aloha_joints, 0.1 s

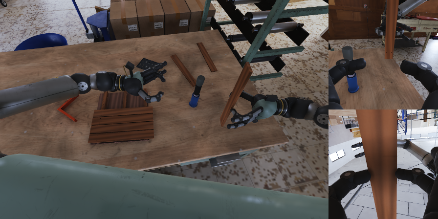R joints 70 76 -103 104 -3 60 -33, 444 -192 241, -3 100 -8, -100 -2 5, 34, tips 0 -27 129, 23 78 145, 0 25 130, -23 78 145. L joints 50 62 -76 110 -8 42 147, 473 57 270, 2 -100 0, -100 -2 0, 49, tips 0 34 129, 23 -100 131, 0 -32 131, -23 -103 129. Torso joints 742. Base. Camera 121 8 693, 51 7 -86, 14 -99 0
[0.870, 1.087, -1.323, 1.912, -0.144, 0.733, 2.557, 0.39, 0.000, 0.034, 0.129, 0.023, -0.100, 0.131, 0.000, -0.032, 0.131, -0.023, -0.103, 0.129, 1.222, 1.322, -1.803, 1.819, -0.054, 1.053, -0.570, 0.27, 0.000, -0.027, 0.129, 0.023, 0.078, 0.145, 0.000, 0.025, 0.130, -0.023, 0.078, 0.145, 0.742, 0.000, 0.000, 0.000]

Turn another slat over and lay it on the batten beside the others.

[0.870, 1.074, -1.321, 1.915, -0.146, 0.715, 2.557, 0.39, 0.000, 0.034, 0.129, 0.023, -0.104, 0.128, 0.000, -0.033, 0.131, -0.023, -0.103, 0.129, 1.134, 1.241, -1.755, 1.850, 0.085, 0.983, -0.533, 0.16, 0.000, -0.010, 0.120, 0.023, 0.077, 0.145, 0.000, 0.001, 0.119, -0.023, 0.077, 0.145, 0.742, 0.000, 0.000, 0.000]
